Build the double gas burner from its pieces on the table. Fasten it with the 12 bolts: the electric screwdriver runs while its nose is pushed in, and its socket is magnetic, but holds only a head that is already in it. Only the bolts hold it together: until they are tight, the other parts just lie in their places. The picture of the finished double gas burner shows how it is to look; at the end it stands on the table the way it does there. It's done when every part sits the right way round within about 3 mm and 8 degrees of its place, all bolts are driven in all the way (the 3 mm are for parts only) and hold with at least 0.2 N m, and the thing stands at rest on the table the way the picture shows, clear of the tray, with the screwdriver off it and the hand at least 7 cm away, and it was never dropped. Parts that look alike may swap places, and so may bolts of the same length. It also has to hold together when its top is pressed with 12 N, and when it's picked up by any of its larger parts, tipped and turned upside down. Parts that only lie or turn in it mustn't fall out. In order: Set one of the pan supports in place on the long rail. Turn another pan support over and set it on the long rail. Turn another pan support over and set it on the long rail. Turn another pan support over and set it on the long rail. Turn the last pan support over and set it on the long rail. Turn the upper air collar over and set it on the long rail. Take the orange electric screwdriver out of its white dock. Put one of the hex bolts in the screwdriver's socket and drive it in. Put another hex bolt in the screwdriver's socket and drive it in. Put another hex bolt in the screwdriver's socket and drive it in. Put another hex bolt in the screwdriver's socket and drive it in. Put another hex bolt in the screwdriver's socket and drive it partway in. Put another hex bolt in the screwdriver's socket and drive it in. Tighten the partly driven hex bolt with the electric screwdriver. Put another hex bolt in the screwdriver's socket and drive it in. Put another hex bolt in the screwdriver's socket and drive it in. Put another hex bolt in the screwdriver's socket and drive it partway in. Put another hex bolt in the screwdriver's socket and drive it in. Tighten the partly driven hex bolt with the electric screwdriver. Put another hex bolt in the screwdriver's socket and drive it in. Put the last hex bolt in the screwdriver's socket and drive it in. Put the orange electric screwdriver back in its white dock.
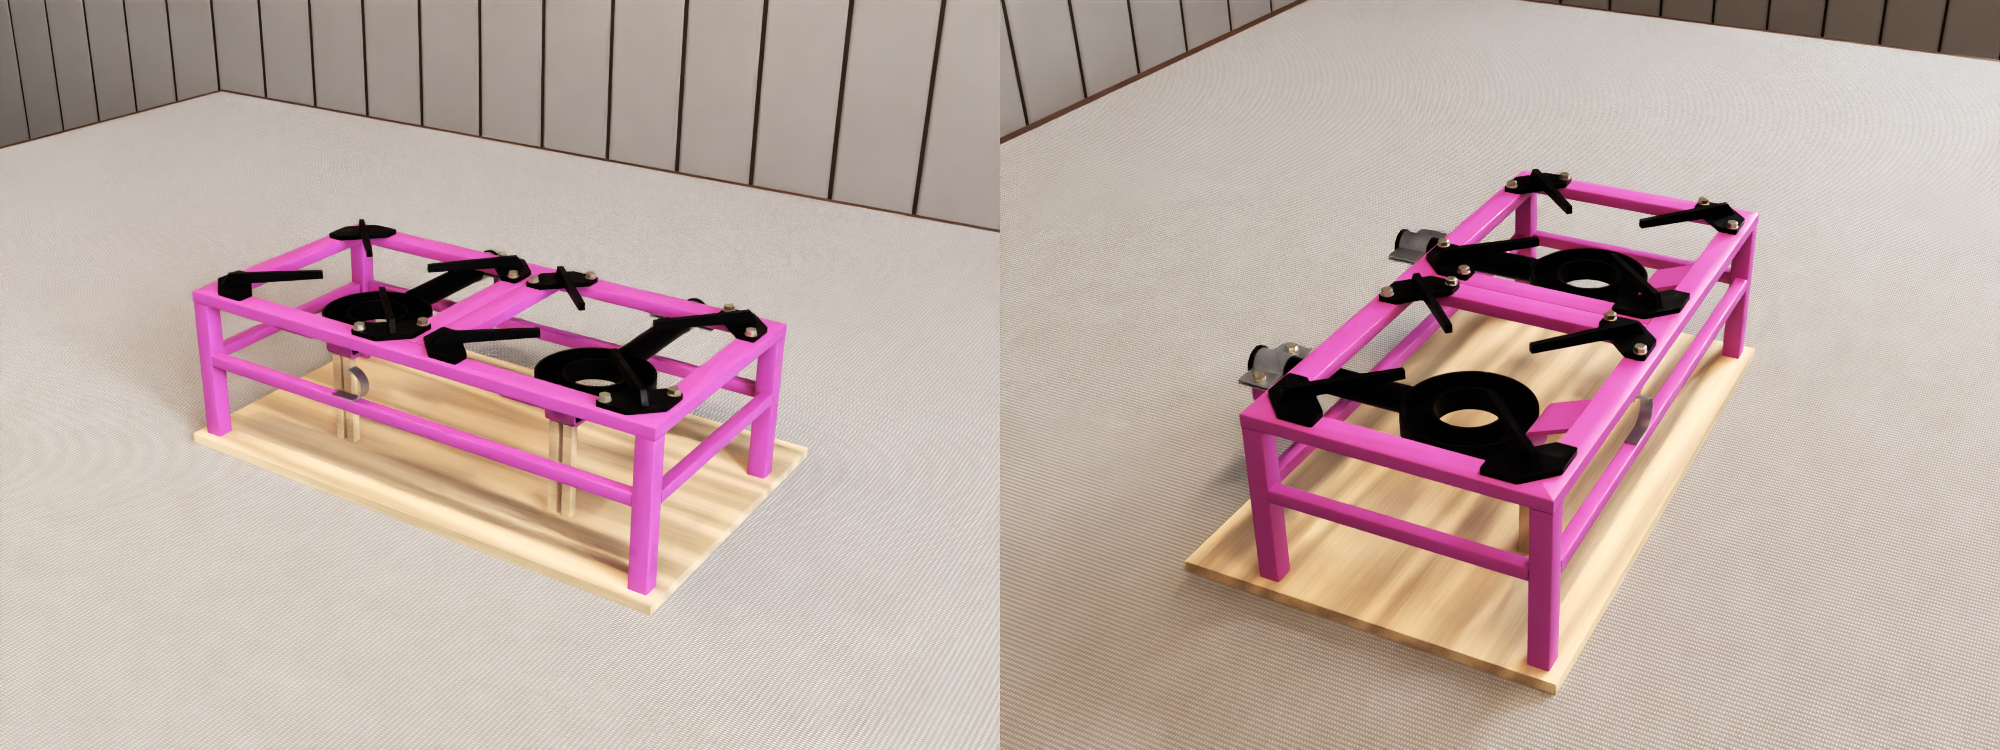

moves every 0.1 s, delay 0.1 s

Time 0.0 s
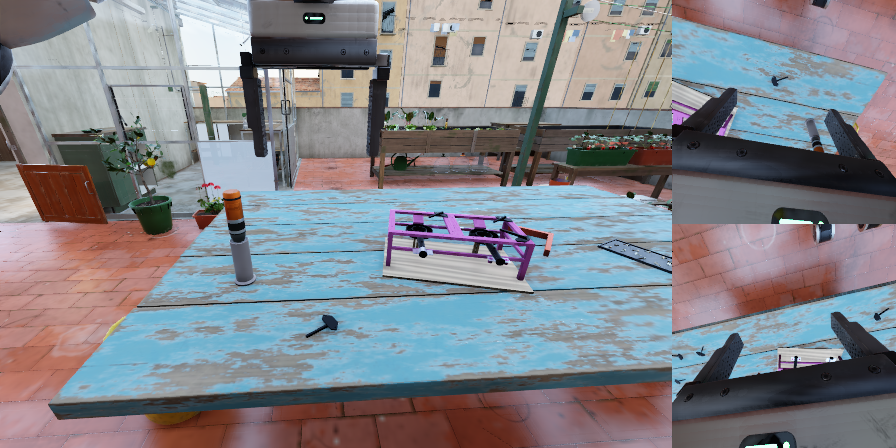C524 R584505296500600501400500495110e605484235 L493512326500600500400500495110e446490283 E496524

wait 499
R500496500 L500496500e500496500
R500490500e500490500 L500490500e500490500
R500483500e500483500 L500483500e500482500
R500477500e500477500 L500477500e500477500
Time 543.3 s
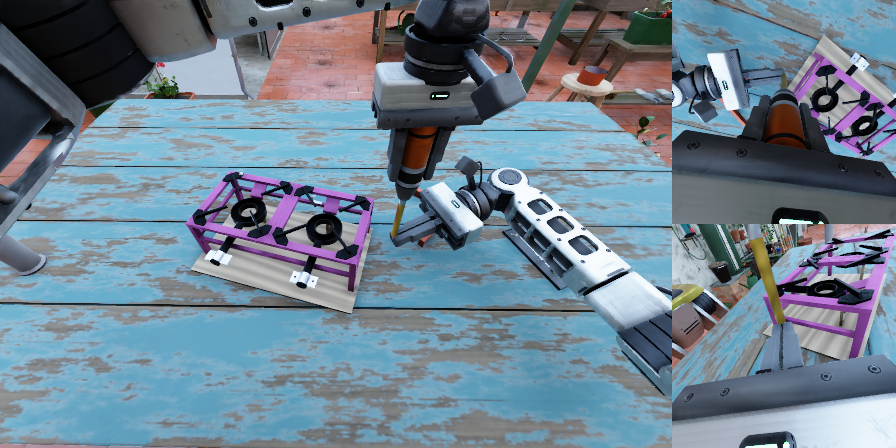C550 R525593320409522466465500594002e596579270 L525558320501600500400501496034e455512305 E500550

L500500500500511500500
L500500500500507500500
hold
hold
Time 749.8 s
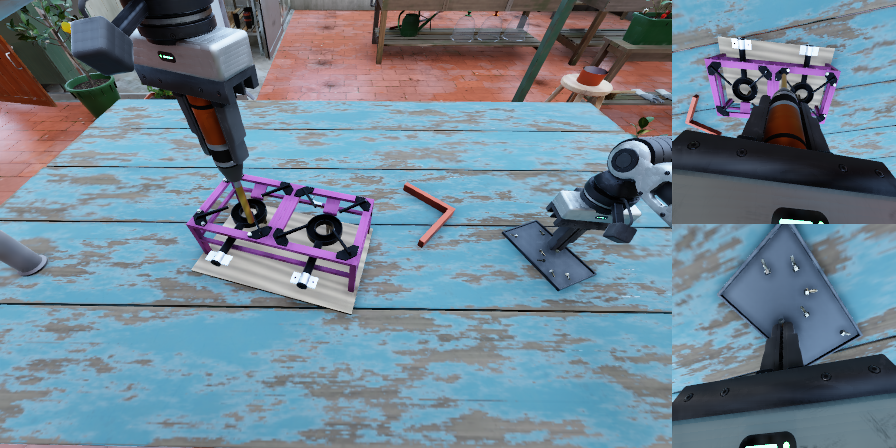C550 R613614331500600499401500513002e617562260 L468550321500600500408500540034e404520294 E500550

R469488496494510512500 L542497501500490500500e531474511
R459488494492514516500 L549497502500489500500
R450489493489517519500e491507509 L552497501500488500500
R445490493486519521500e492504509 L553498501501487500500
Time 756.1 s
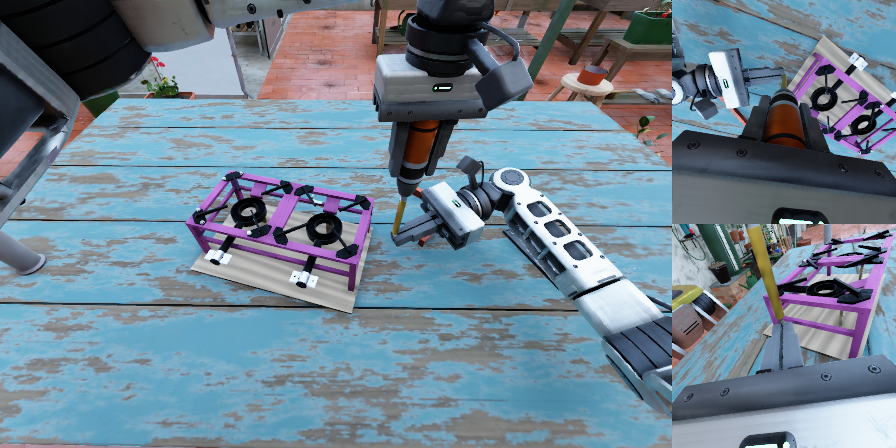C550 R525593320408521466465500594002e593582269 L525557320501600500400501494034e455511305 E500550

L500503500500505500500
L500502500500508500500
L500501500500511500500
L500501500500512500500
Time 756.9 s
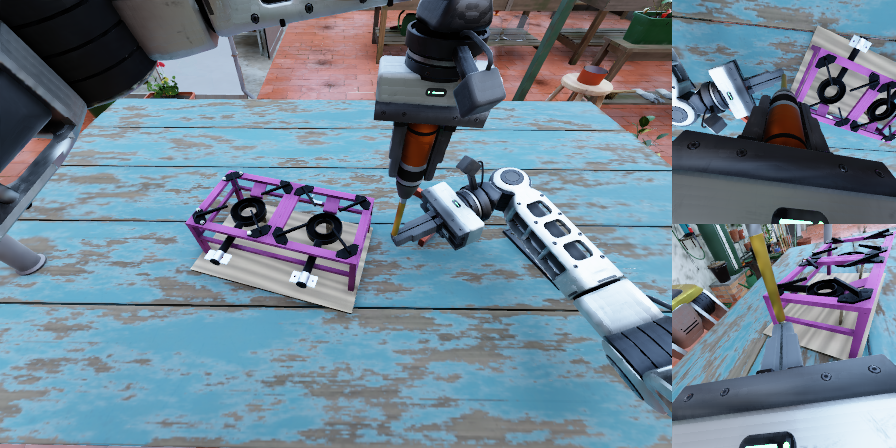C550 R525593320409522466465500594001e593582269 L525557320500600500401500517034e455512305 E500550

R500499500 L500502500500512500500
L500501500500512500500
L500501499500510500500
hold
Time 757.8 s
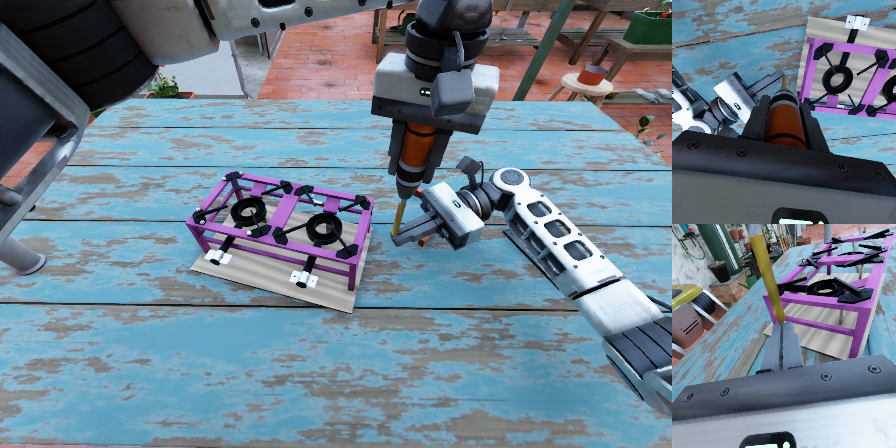C550 R525593320409522466465500594002e593582269 L525557320501600500407500538034e455513305 E500550

hold
hold
hold
hold
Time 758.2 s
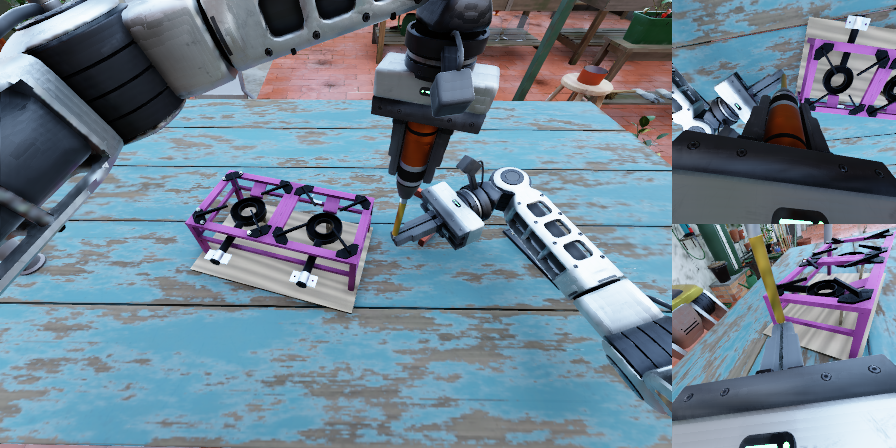C550 R525593320409522466465500594002e593582269 L525557320501600500407501538034e456521306 E500550

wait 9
L500501500500498501500
L500501499500494501500
L500501499500490500500
L500500499500489500500
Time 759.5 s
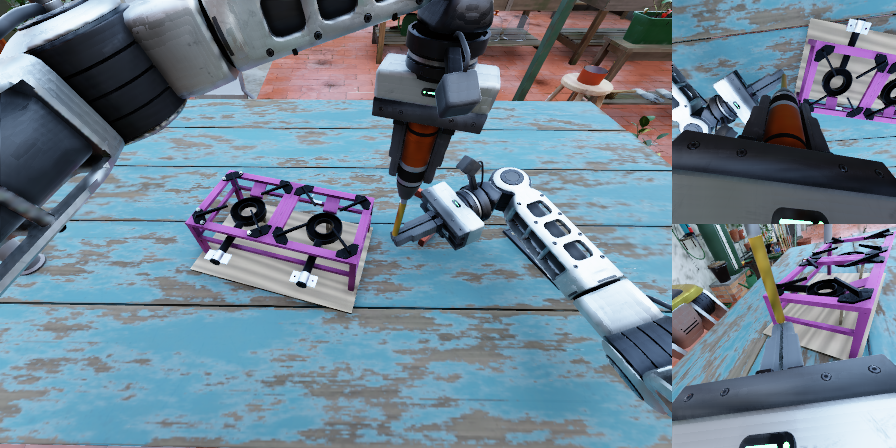C550 R525593320409522466465500594002e593582269 L525558320501600500405500532034e457521306 E500550

L500500500499488500500
L500501500499488500500
L500501500500488500500
L500501499500488500500
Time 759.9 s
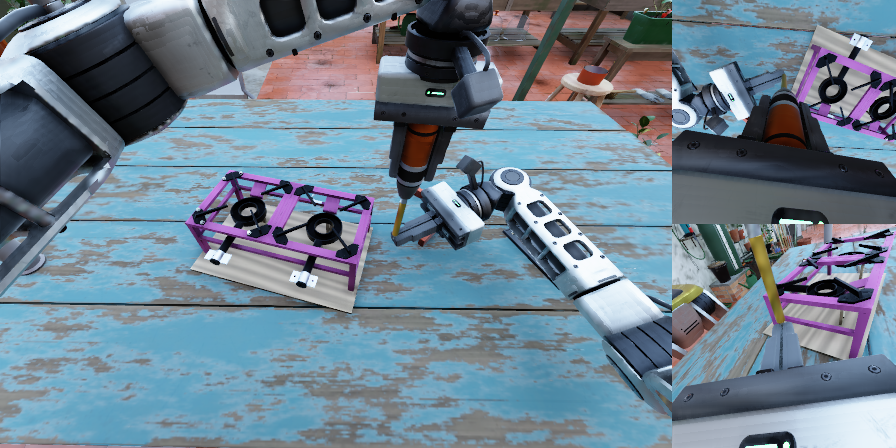C550 R525593320409522466465500594001e593582269 L525557320501600500401501515034e456521306 E500550

L500500499500488500500
L500500499500489500500
L500500500499489500500
L500501500499488500500
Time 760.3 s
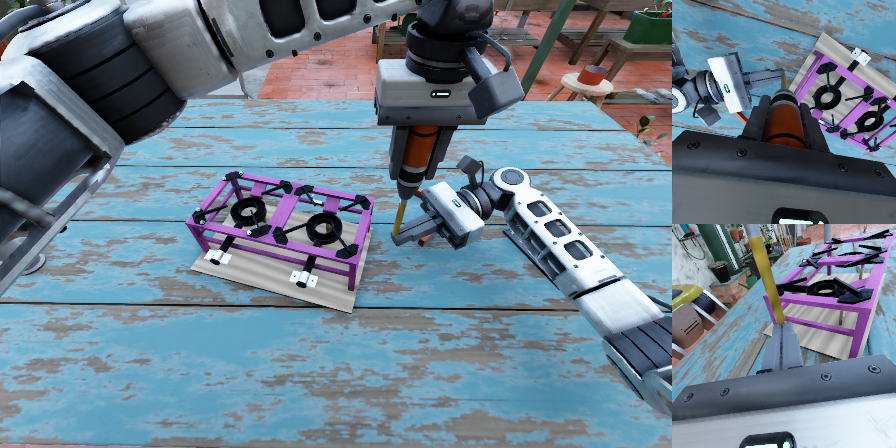C550 R525593320409522466465500594001e593582269 L525557320501600501400501498034e456521306 E500550

L500501500500488500500
L500500499500488500500
L499500499500488500500
L499500500499489500500
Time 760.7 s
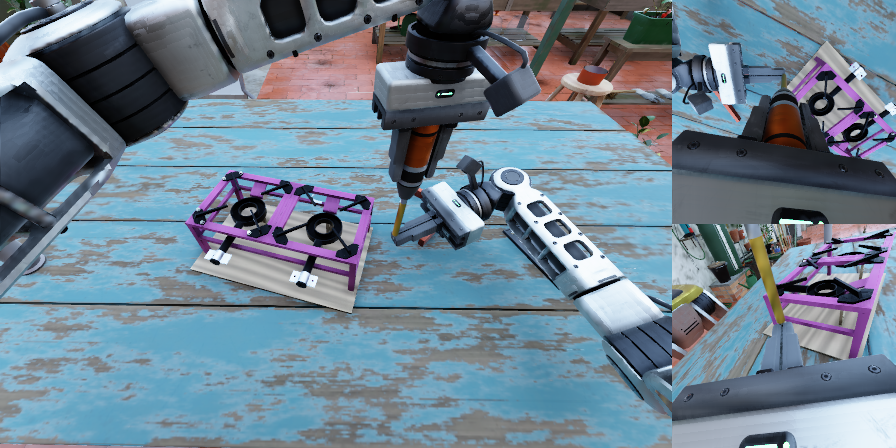C550 R525593320409522466465500594001e593582269 L525558320501600500402501480034e457521306 E500550

L500500500499489500500
L500500500500491501500
hold
hold
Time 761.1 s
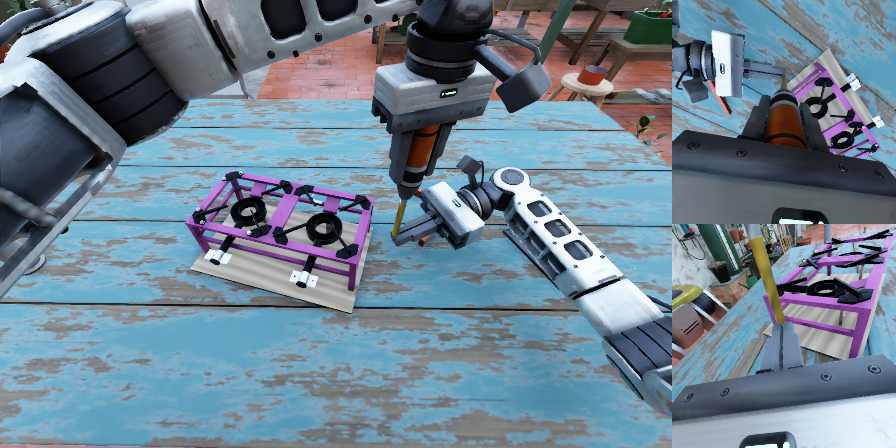C550 R525593320408522466465500594002e593582269 L525558320500600500406500467034e457521306 E500550

hold
hold
Le510531499
Re502498501
L500501500
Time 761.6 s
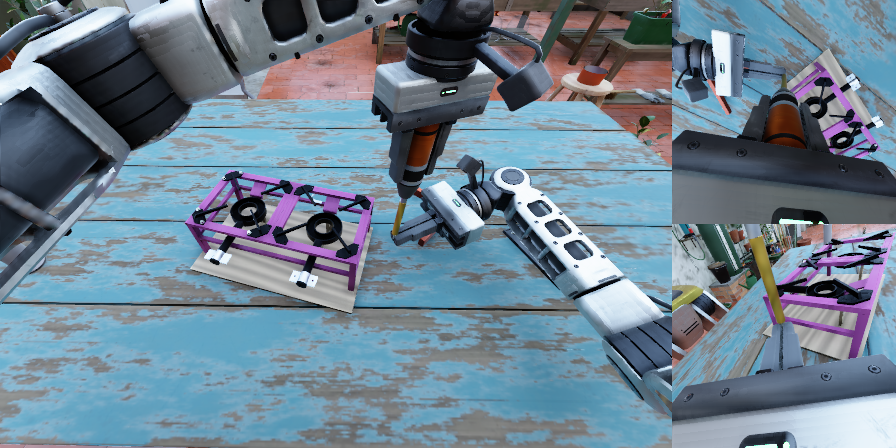C550 R524590319409522466465500594002e592580268 L524555319500600500406501467034e457524305 E500550

L500499499500500500500
L499502499
hold
hold
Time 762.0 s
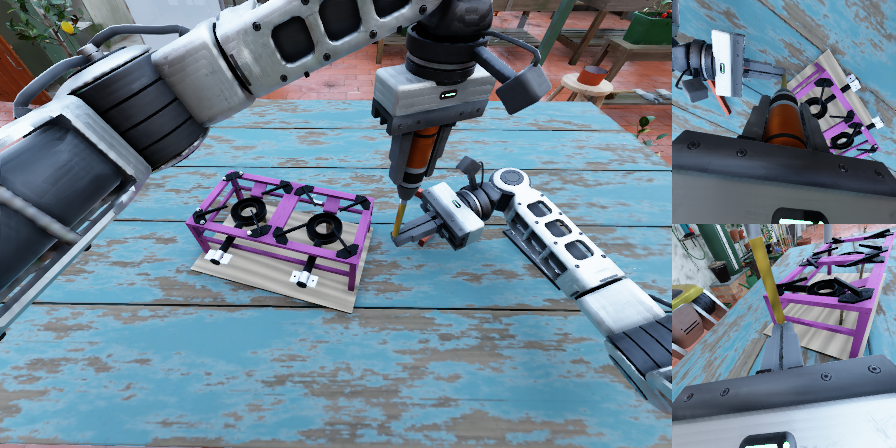C550 R525593320409522466465501594002e594581269 L525558320501600500406501467034e459528306 E500550

hold
L500500500
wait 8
L500500500500503500500
L500501500500506500500
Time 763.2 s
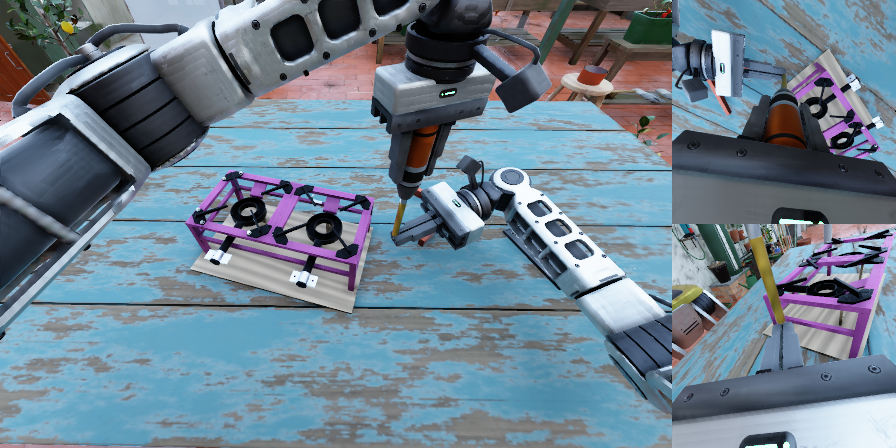C550 R525593320408522466465500594002e594581269 L525558320501600500406501467034e459528306 E500550

L500501500500509500500
L500501500500511500500
L500500500500512501500
L500500500500512501500
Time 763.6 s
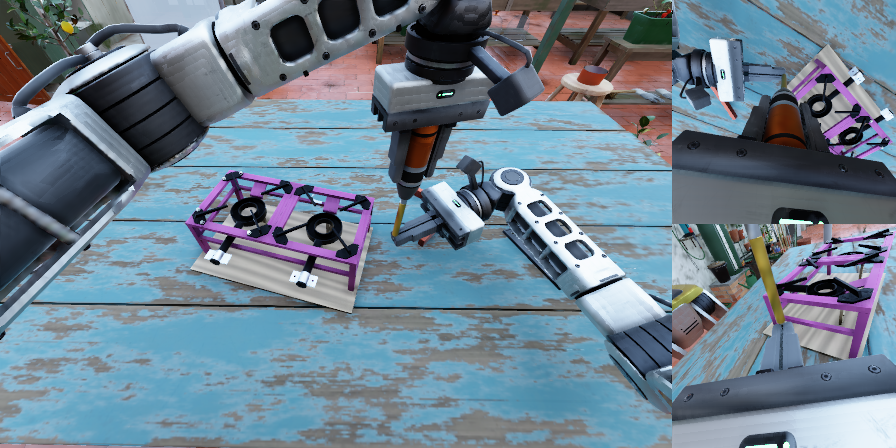C550 R525593320409522466465500594001e594581269 L525558320501600500402501479034e459528306 E500550

L500500499500512500500
L499500499500512500500
L499500500499512500500
L500500500499512500500
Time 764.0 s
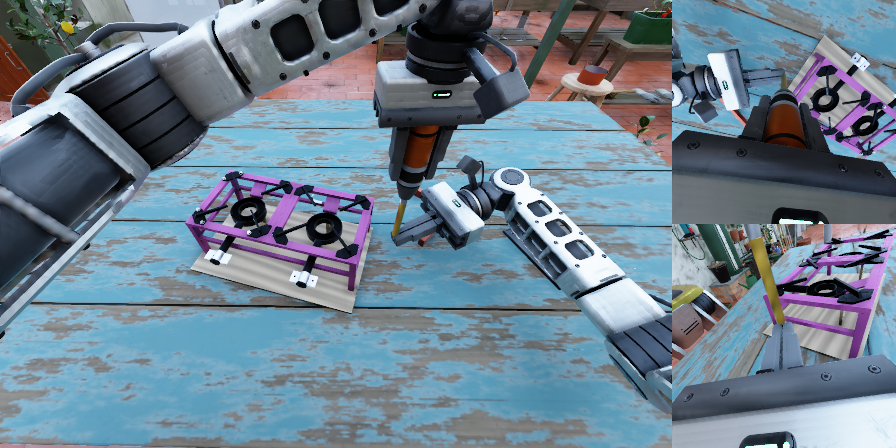C550 R525593320408522466465500594001e594581269 L525558320501600501400501496034e459528306 E500550

L500500500500512501500
L500500499500512501500
L500500499500511500500
L500500499500512500500
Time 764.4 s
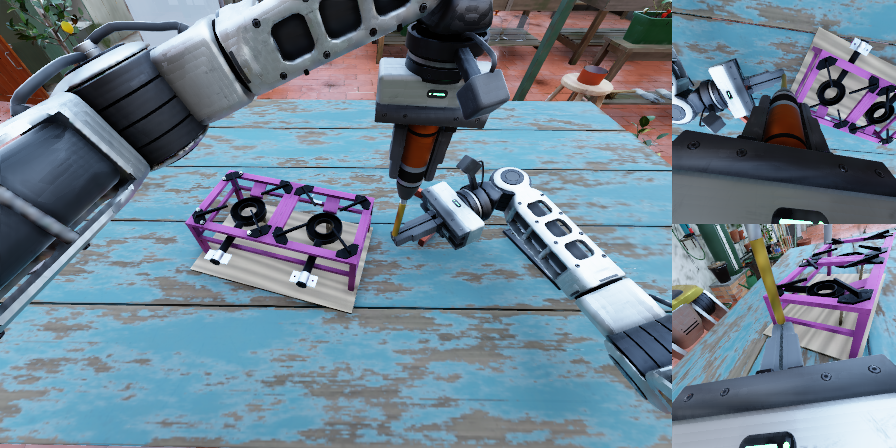C550 R525593320408522466465500594002e594581269 L525558320500600500401500514034e459528306 E500550

L500500500499512500500
L500500500499512500500
L500499500500512500500
L500499499500512500500
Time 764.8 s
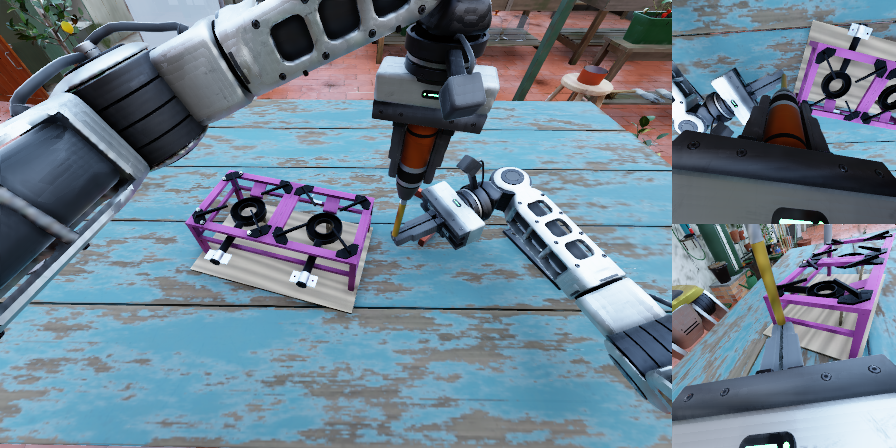C550 R525593320408522466465500594002e594581269 L525558320501600500405501531034e459528306 E500550

L500499499500512500500
L500499500500512500500
L500499500499512500500
L500499500499512500500
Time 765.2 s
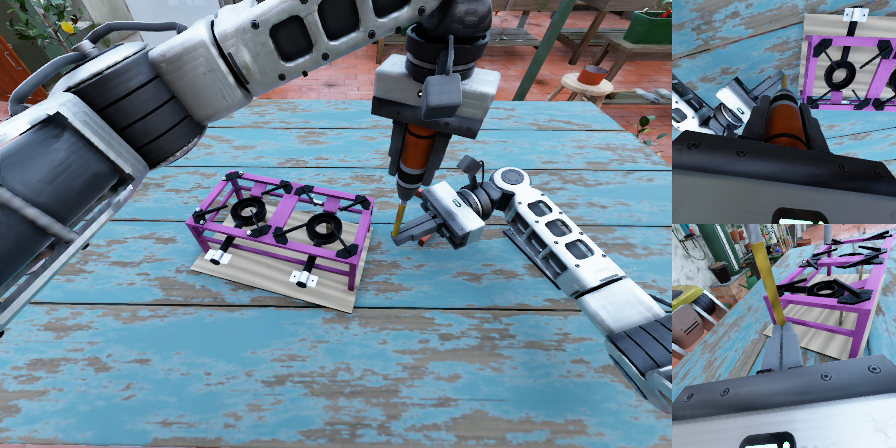C550 R525593320408522466465500594001e594581269 L525558320501600501412500548034e458528306 E500550

L500499499500512501500
L500499499500512501500
L500499499500512500500
L499499500500512500500
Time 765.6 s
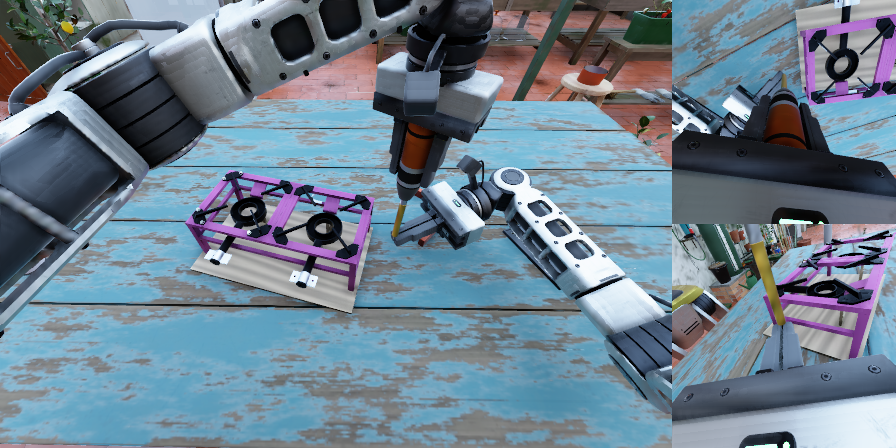C550 R525593320408521466465500594002e594581269 L525558320500600500422500563034e459528306 E500550

L500499500499512500500
L500499500499511500500
L500499500500507500500
hold
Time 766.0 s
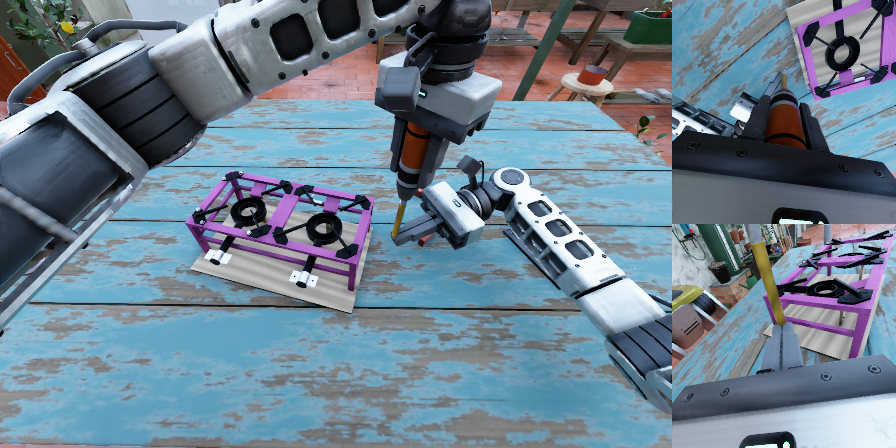C550 R525593320408521466465500594001e594581269 L525558320501600500435500576034e459528306 E500550

hold
hold
Le510520497
Re499500500
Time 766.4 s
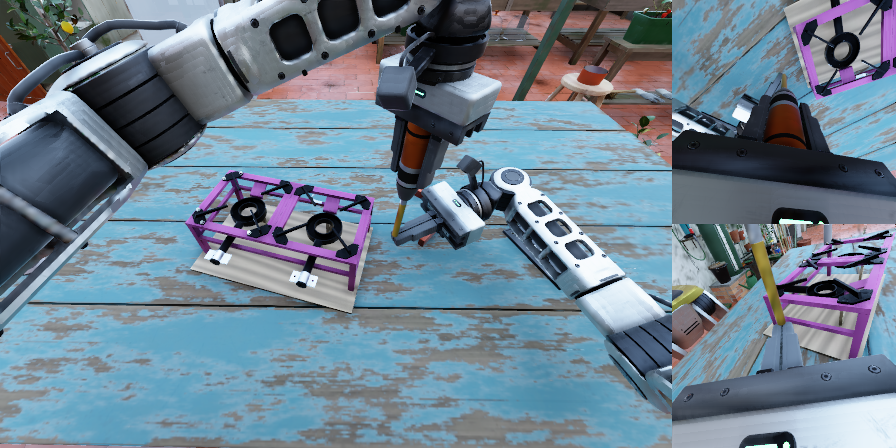C550 R525593320408521466465500594001e594581269 L525558320501600500436500577034e458528306 E500550

hold
hold
hold
hold
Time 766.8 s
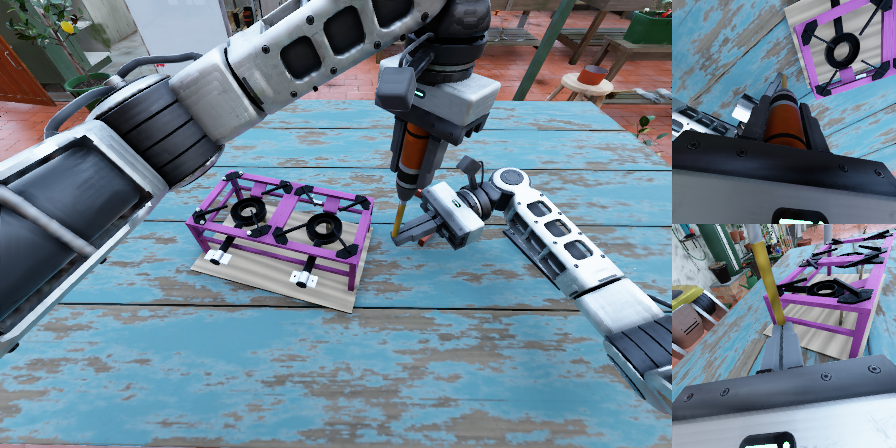C550 R525593320408521466465500594002e593581269 L525558320501600500436501577034e461533305 E500550

hold
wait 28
R500500500500500500514
R500500500500500500511
hold
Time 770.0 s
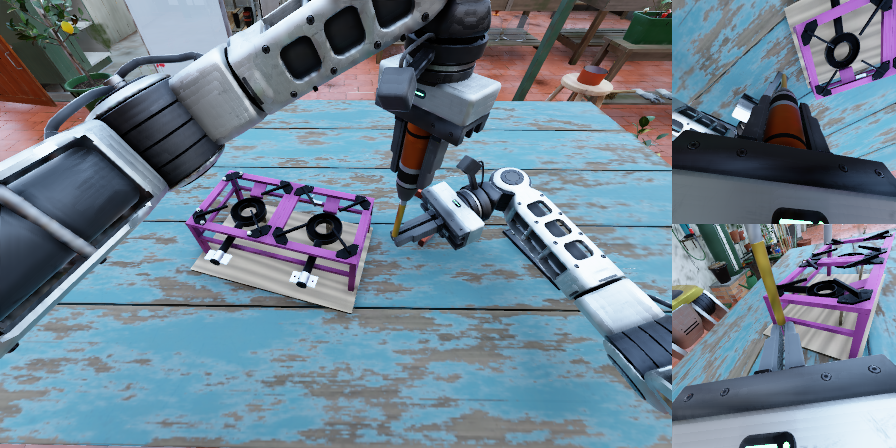C550 R525593320408521466465500594016e593581269 L525558320501600500436500577034e461534305 E500550

hold
R501500500 L500498499
R504499501 L499495499e498493501
R509499503501499499496 L497490500
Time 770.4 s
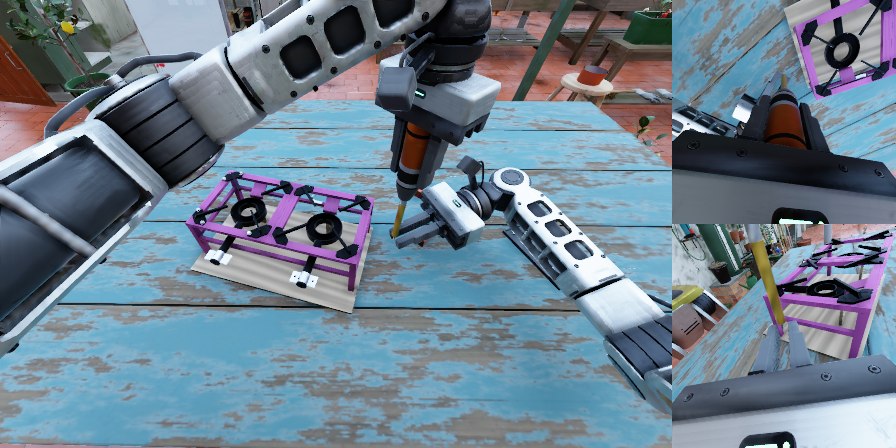C550 R526593320408521466465500594013e593581269 L525558320501600500436500577034e461533305 E500550

R519500506506499497500 L490484501e491485502
R529502509511498494500e512488505 L483481502e483482503
R539506512518495490500 L472481503e473482504
R546510514523493486500e518485508 L463485504e464485503
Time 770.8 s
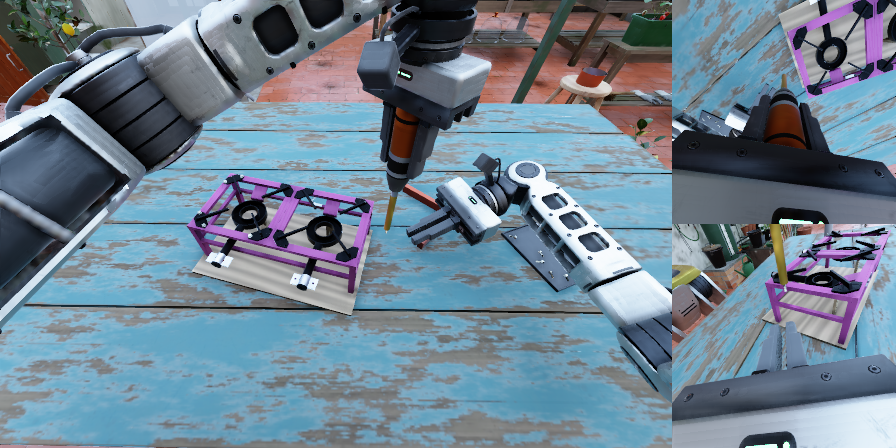C550 R535595323411531467463492592007e596579270 L520554321501600500436500577034e457529307 E500550

R552509515528490484500 L456489504e454482501
R555511514529487482500 L452496503e448480497
R556513514528485481500 L450501504e445479492
R556512515527483480500 L449501505e446478486
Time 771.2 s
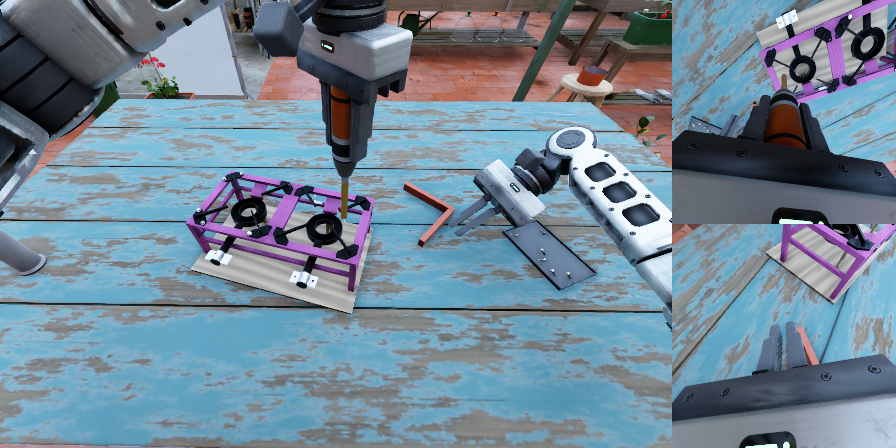C550 R558598330428563473444469577007e604569273 L501549322501600501436500577034e438521307 E500550

R557510515525481479500 L448501503e448477482
R558510516523479478500 L450502503e453481479
R558508516521477478500 L458503503
R558509514519477477500 L467506502
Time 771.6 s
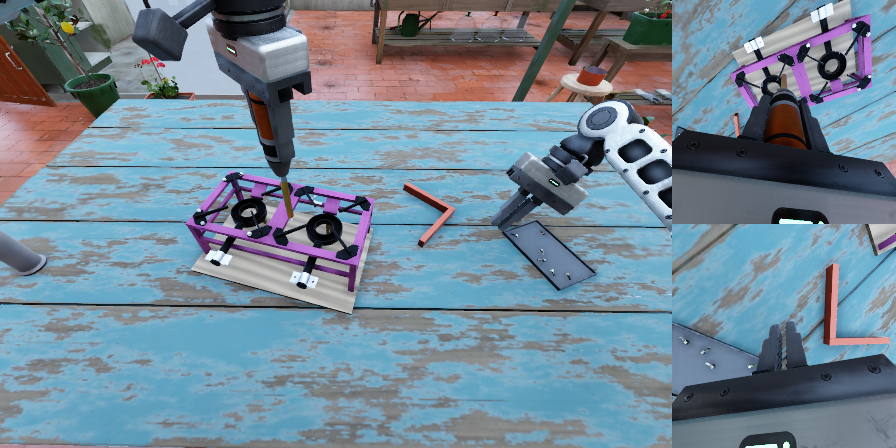C550 R583603336458589483416468543007e609561273 L480551324501600500436500577034e415512299 E500550

R556509515516478477500 L479505502
R552510514513479479500 L488505501500500501500
R541510511509482483500 L495504500
R529509507506487487500 L499503500
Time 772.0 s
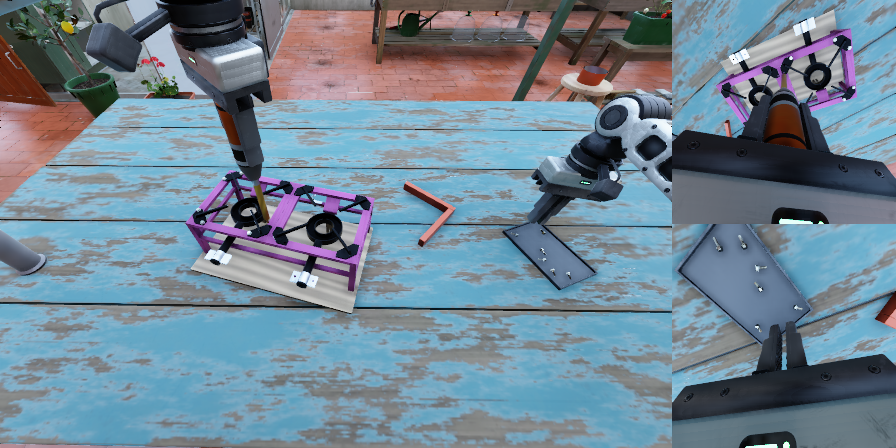C550 R606606342491600496401492509007e613556273 L471553325500600500436500577034e407514296 E500550

R515507503503493493500
R507506501502498497500
R502504501501500499500
R500501500
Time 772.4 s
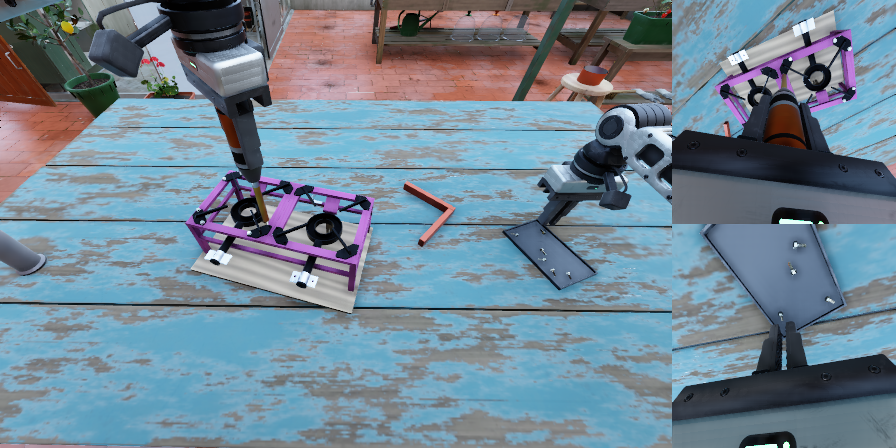C550 R612609343501600500400501500007e614555271 L471554325500600500436500577034e407514295 E500550

hold
hold
hold
hold
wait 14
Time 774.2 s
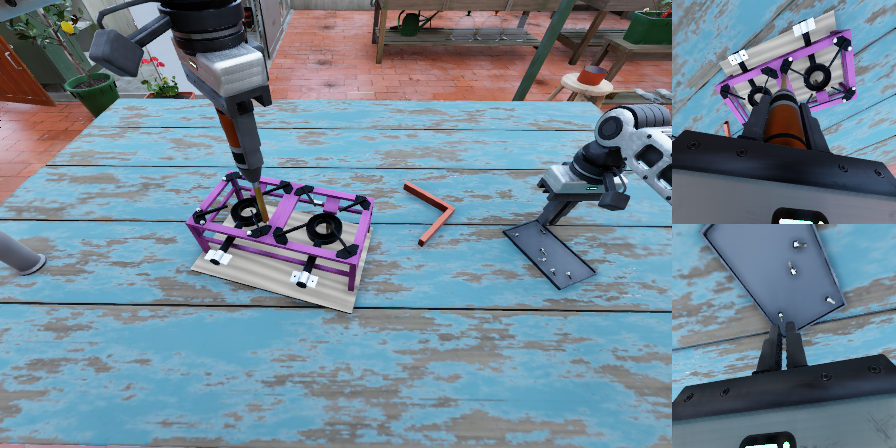C550 R612609343501600500400501500007e614555271 L471554325500600500436500577034e407514295 E500550

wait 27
L501501500
L502503500
L502504500
L501504500
L500503500
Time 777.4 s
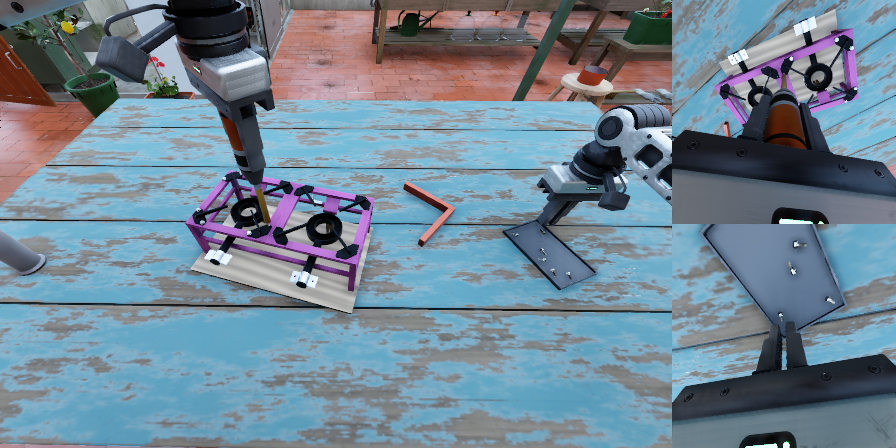C550 R612609343501600500400501500007e614555271 L472555325500600500436500577034e407515296 E500550

hold
hold
L500499499
Le500505501
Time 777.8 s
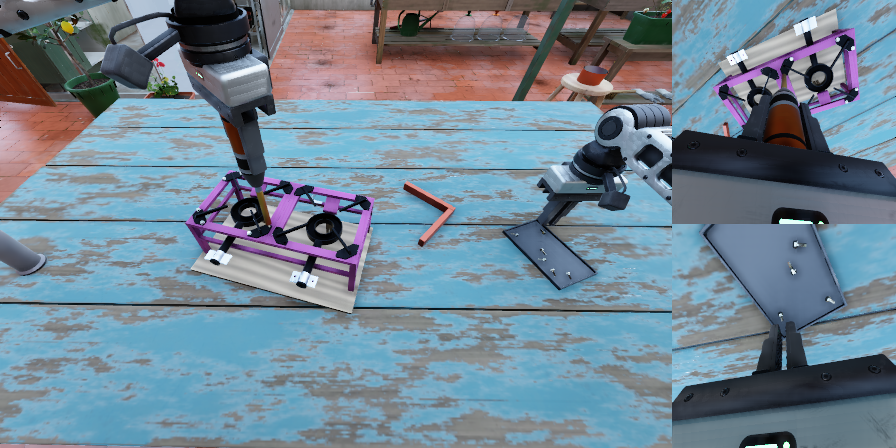C550 R612609343501600500400501500007e614555271 L472556325500600500436500577034e407516296 E500550

hold
hold
hold
hold
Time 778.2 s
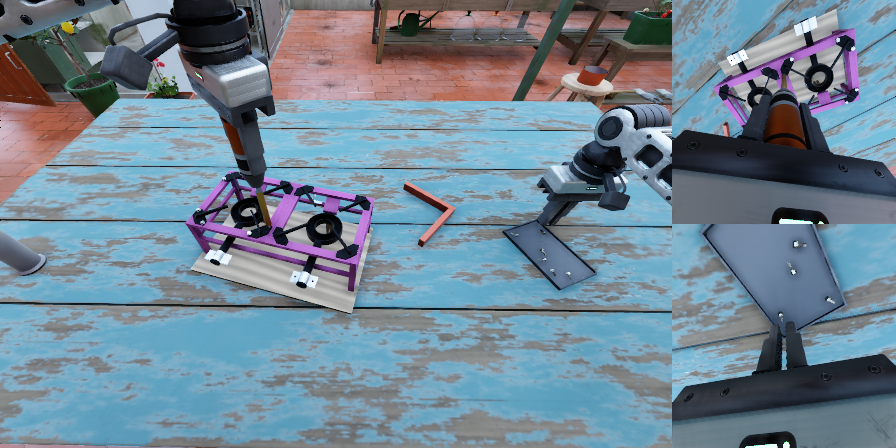C550 R612609343501600500400501500007e614555271 L472556324500600500436500577034e407517296 E500550

hold
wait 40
L500500501
L500501501
L500502500
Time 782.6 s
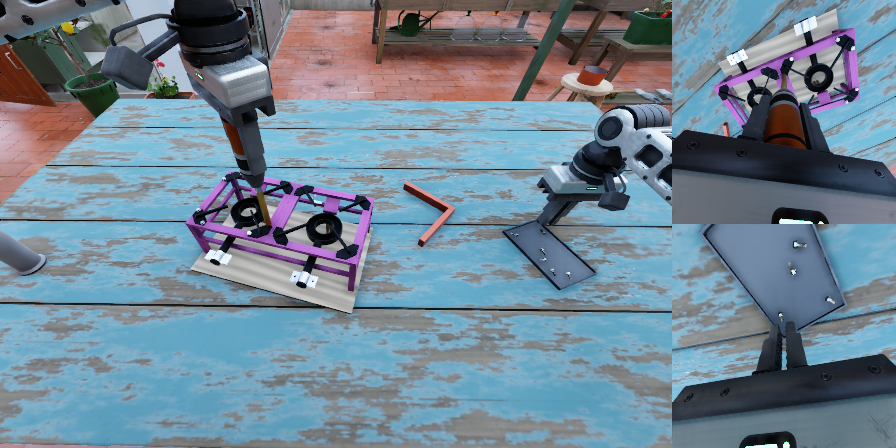C550 R612609343501600500400501500007e614555271 L472556325500600500436500577034e407517296 E500550

L500502500
hold
hold
hold
hold
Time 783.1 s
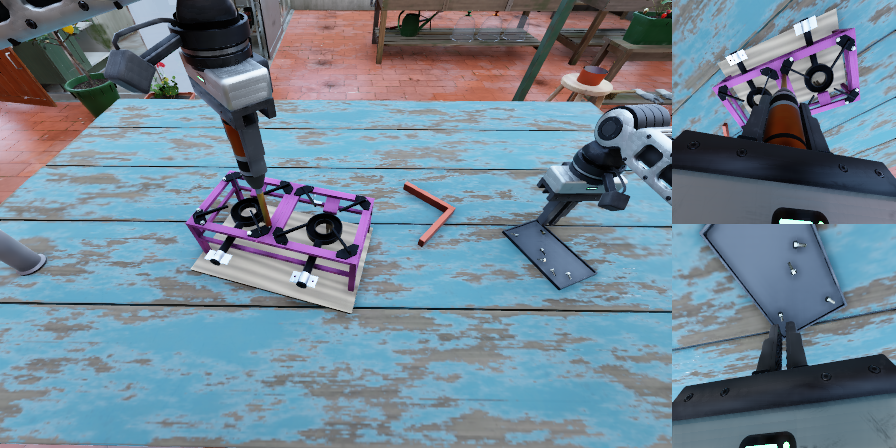C550 R612609343501600500400501500007e614555271 L472557325500600500436500577034e407517296 E500550

Le501509502
hold
hold
hold
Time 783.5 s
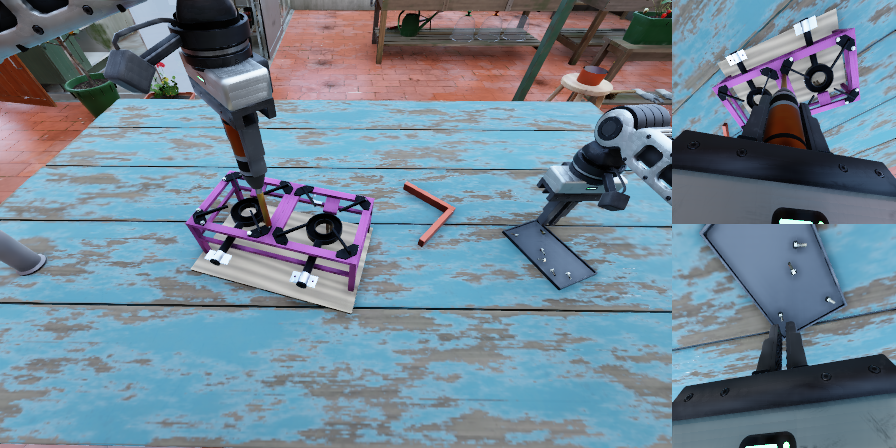C550 R612609343501600500400501500007e614555271 L472557325500600500436500577034e408520297 E500550

hold
hold
hold
hold
hold
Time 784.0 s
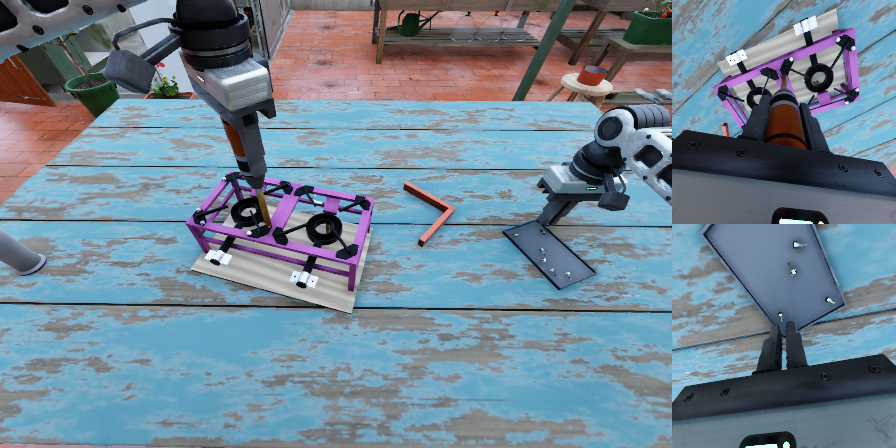C550 R612609343501600500400501500007e614555271 L472557325500600500436500577034e408520297 E500550

hold
hold
hold
hold
hold
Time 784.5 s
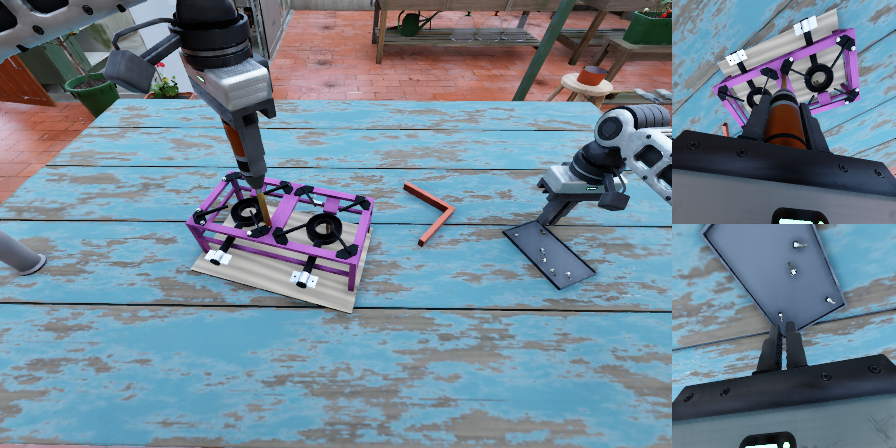C550 R612609343501600500400501500007e614555271 L472557325500600500436500577034e408520297 E500550

hold
hold
hold
hold
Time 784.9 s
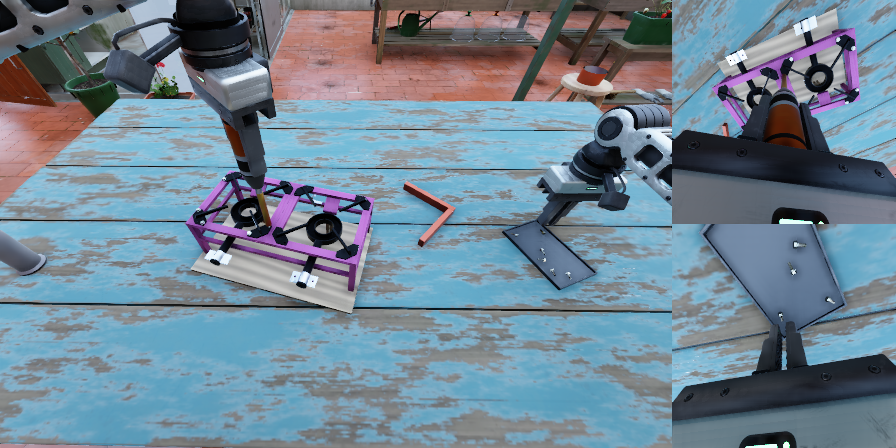C550 R612609343501600500400501500007e614555271 L472557325500600500436500577034e408520297 E500550

hold
hold
hold
hold
hold
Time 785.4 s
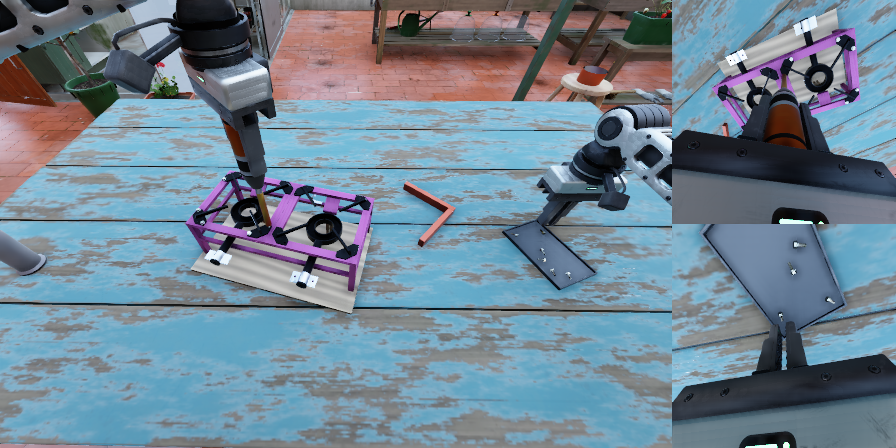C550 R612609343501600500400501500007e614555271 L472557325500600500436500577034e408520297 E500550

hold
hold
hold
hold
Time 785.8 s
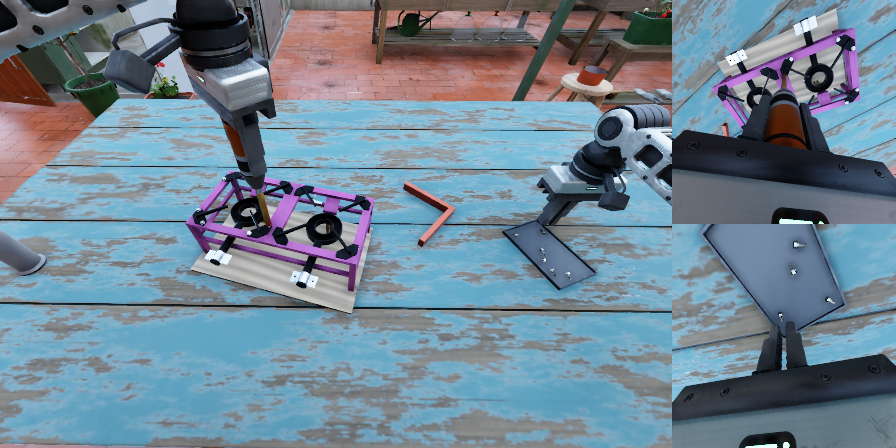C550 R612609343501600500400501500007e614555271 L472557325500600500436500577034e408520297 E500550

hold
hold
hold
hold
hold
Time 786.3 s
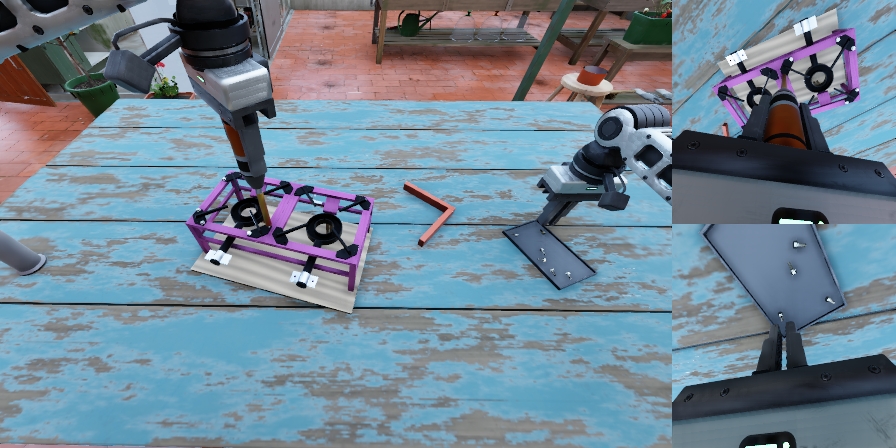C550 R612609343501600500400501500007e614555271 L472557325500600500436500577034e408520297 E500550

hold
hold
hold
hold
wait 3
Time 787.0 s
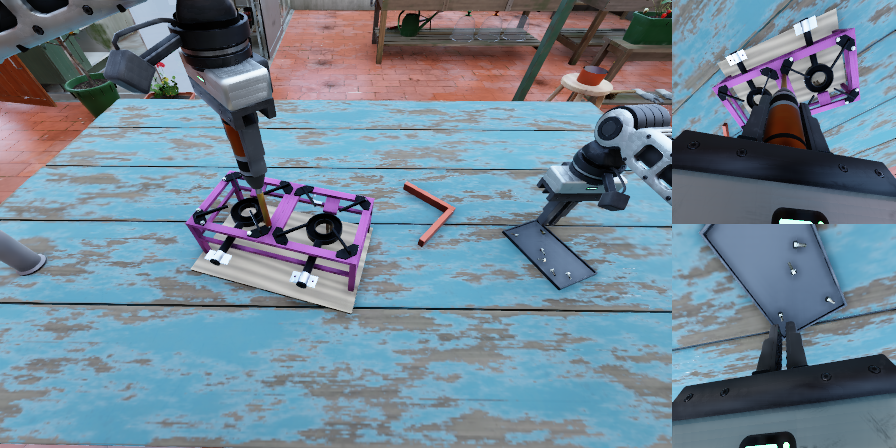C550 R612609343501600500400501500007e614555271 L472557325500600500436500577034e408520297 E500550

hold
hold
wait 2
L500502500
L500505500
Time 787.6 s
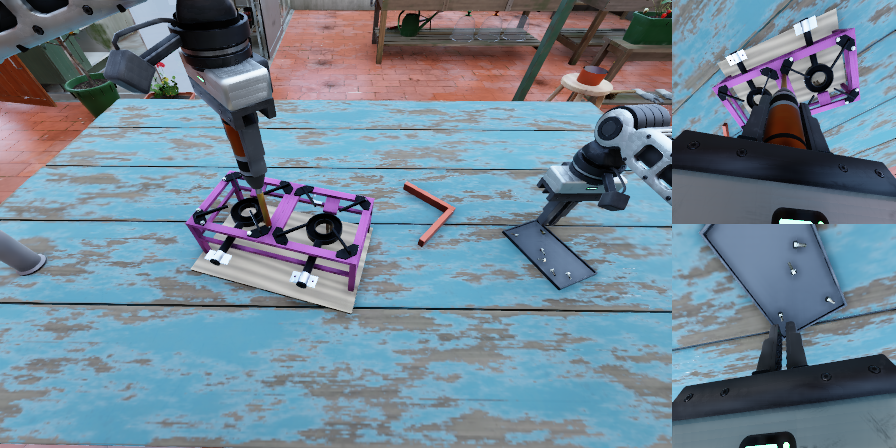C550 R612609343501600500400501500007e614555271 L472557325500600500436500577034e408520297 E500550

L500506500
hold
L500504500
hold
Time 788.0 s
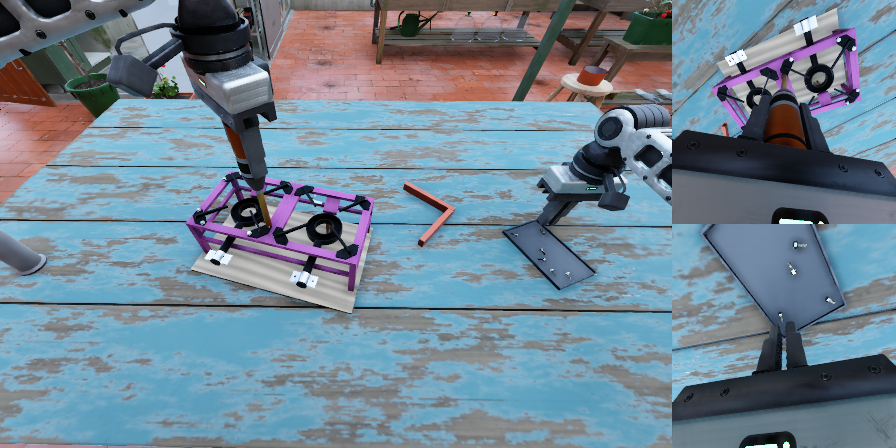C550 R612609344501600500400501500007e614555272 L472558325500600500436500577034e407520297 E500550

hold
L500504501
hold
hold
